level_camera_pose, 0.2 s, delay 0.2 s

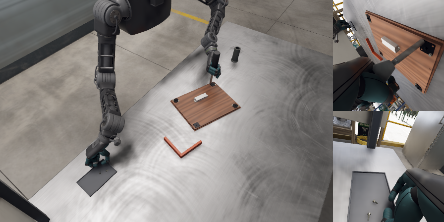R -295 942 481, 9 97 -24, -95 1 -31, 7, tips 17 31 106, 18 63 108, 7 43 74, -10 40 66. L 305 841 967, 70 24 -67, 71 -31 63, 0, tips 37 -65 101, 20 -35 72, 5 -34 71, -9 -30 68. Base. Camera 962, 0 76 65, 100 0 0
R426736370509597476405501469007t500500500i500500500m500500500r500500500 L576710492570524433571469563000t500500500i500500500m500500500r500500500 B500500500

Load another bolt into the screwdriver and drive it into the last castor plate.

R426738366510597476407501463000t501506498i501496498m500500497r500500497 L576711492571523433570469564000t497494497i502491485m500490483r499488481
